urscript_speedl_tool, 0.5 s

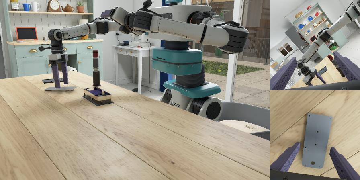R -393 315 1309, 6 100 -2, 17 1 99, 86. L -86 -7 1107, -44 0 90, 78 50 38, 106. Base. Camera 1112, 0 26 97, 100 0 0

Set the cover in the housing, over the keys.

speedl(in_tool([0.001, 0.000, 0.029, 0.00, 0.00, 0.00]), a=5) # right
rq_move(83) # right
speedl(in_tool([0.000, 0.000, 0.000, 0.00, 0.00, 0.00]), a=5) # left
rq_move(44) # left
set_base([0.000, 0.000, 0.000])
